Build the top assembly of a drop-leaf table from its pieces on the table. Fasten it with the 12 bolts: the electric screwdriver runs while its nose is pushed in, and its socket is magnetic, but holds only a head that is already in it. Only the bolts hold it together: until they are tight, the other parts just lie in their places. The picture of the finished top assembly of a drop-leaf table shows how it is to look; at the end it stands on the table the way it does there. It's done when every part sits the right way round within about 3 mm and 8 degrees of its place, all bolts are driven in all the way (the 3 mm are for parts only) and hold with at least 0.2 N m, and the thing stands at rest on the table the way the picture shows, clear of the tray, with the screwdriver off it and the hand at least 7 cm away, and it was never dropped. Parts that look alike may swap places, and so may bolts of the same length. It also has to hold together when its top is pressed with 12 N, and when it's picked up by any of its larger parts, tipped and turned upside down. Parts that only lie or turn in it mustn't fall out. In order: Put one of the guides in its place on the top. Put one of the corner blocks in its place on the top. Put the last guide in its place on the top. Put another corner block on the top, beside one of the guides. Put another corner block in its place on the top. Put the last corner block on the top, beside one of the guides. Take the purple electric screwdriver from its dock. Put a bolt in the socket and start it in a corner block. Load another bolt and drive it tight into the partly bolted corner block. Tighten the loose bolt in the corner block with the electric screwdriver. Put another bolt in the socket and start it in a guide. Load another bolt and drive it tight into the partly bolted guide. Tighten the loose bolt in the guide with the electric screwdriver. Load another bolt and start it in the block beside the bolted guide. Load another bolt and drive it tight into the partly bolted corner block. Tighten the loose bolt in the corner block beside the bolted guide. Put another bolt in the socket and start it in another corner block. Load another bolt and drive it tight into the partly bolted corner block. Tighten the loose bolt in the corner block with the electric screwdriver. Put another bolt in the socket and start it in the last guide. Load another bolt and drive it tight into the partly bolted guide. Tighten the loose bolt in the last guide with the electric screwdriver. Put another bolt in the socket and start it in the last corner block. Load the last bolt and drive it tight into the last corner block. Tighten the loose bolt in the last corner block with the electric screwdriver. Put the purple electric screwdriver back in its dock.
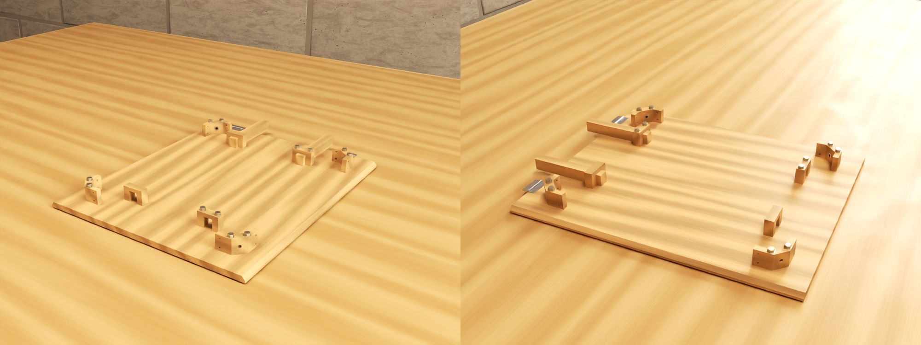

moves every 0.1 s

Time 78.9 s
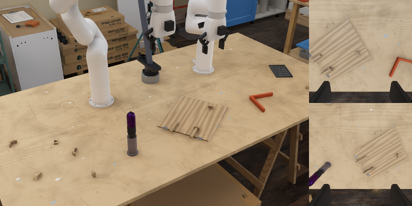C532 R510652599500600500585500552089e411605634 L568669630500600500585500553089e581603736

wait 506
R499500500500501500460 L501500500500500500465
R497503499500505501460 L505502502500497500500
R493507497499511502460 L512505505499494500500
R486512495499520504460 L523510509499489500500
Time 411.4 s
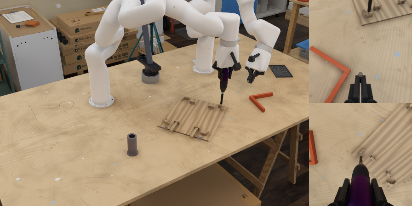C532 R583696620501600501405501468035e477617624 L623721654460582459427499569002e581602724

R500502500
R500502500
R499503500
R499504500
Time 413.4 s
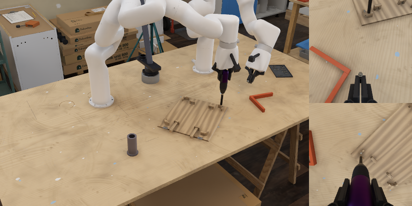C532 R583698620501600501405502468035e477617624 L623721654460582459427499569002e581602724

R499506500
hold
hold
hold
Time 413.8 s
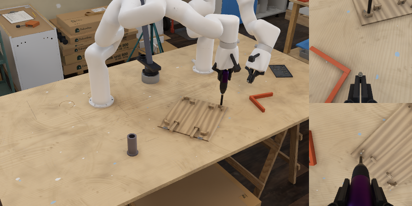C532 R583698620501600501405502468035e477618624 L623721654460582459427499569002e581602724

R498506501
hold
hold
R499506500
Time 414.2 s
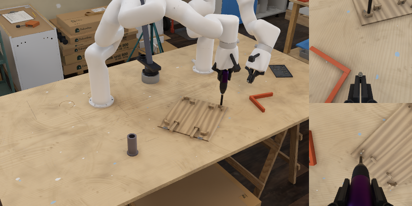C532 R583698620501600501405502468035e477617624 L623721654460582459427499569002e581602724

R499507500
hold
hold
hold
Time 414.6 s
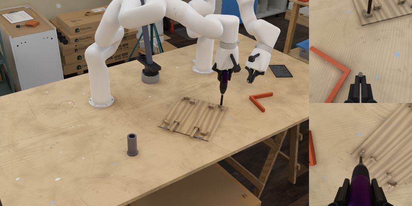C532 R583699620501600501405501468035e477618624 L623721654460582459427499569002e581602724

hold
hold
hold
R498506500
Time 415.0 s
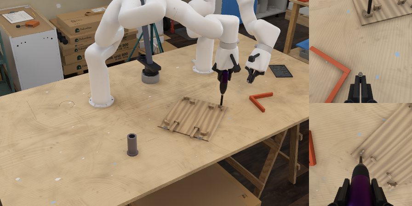C532 R583699620501600501405502468035e477618624 L623721654460582459427499569002e581602724

hold
R498507500
hold
hold
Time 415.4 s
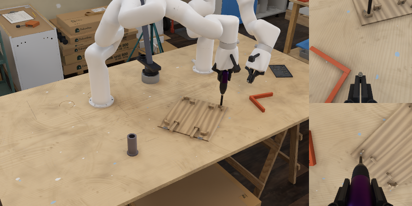C532 R583699620501600501405501468035e477617624 L623721654460582459427499569002e581602724

hold
hold
hold
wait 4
R499505500
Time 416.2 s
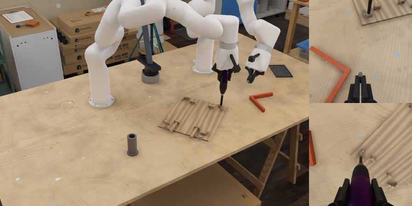C532 R582699620501600501405502468035e477617624 L623721654460582459427499569002e581602724

R499503500
R500500500
R500500500
R500500500
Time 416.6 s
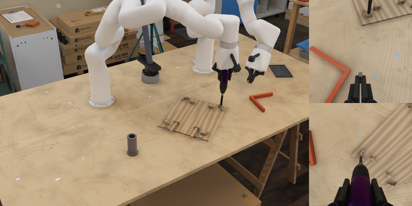C532 R583698620501600501405501468035e477618624 L623721654460582459427499569002e581602724

hold
hold
hold
hold
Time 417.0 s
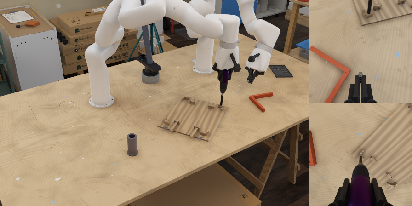C532 R583698620501600501405501468035e477618624 L623721654460582459427499569002e581602724

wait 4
R498501498502500499500
R495501494504500496500
R491501489508500493500
R488502486510500491500
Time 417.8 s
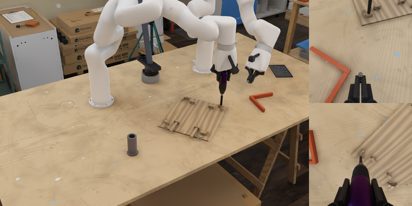C532 R580698617507599508406509468035e472615622 L623721654460582459427499569002e581602724

R486503485511500490500
R485505484511500490500
R485506484510500490500
R486506485509500491500
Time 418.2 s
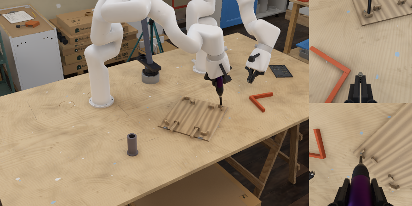C532 R574700611523594525409530472035e462610620 L623721654460582459427499569002e581602724

R490505489505500494500
R494503493502500498500
R497500497
R497499497
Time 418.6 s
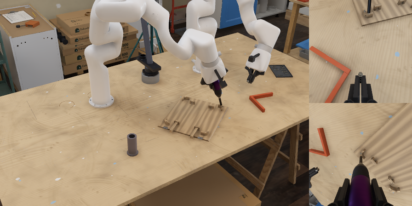C532 R571701608529590531411538474035e459609619 L623721654460582459427499569002e581602724

R499497500
R500495501500500500500
R501493500
hold
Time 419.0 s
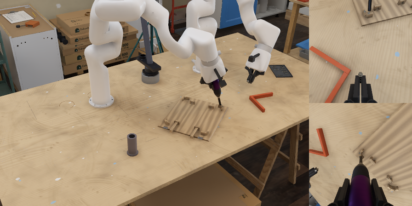C532 R571700608529591530411537474035e459609620 L623721654460582459427499569002e581602724

hold
hold
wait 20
R500498500 L499499499
R500494500 L496498495
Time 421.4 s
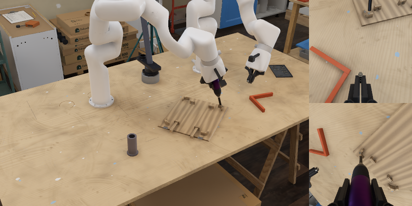C532 R571700608529591531411537474035e459609620 L623721654460582459427499568002e581602724

R500488499 L490497490
R498480494502500498500 L482494482
R495476487504500497500 L475492474
R492474476506500494500 L469493466
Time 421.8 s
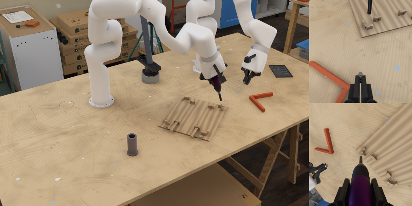C532 R570692604531589533412541475035e456608622 L615719645460582459427499569002e579602725

R490474472507500493500 L467495464
R490477470508501493500 L465497462499500499500
R494482477507500494500 L466500464
R498494487 L463505464
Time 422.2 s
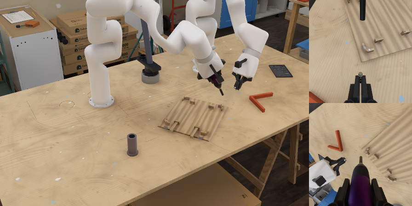C532 R566684594540582542416551480035e453607621 L600718630460582459427500569002e578602722

R501504497502500499500 L466508465
L469512468
R502501501 L475512474
L485505483
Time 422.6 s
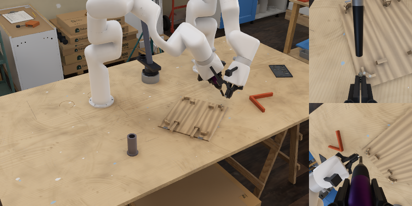C532 R567685594540581542416551480035e453607619 L588722619460582459427499569002e578603713

L492497489
L497495494
hold
hold
hold
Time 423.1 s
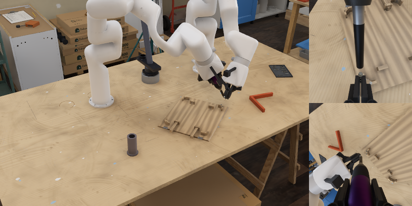C532 R567685594540582542416551480035e453607619 L587721616461582458427500569002e578603712

hold
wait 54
L499499499
L498499497
L497497496
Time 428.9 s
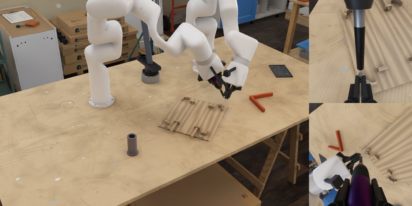C532 R567685594540582542416551480035e453607619 L586721616461582458427500569002e578603711

L498497497
L499496497
L499496498
L499497499
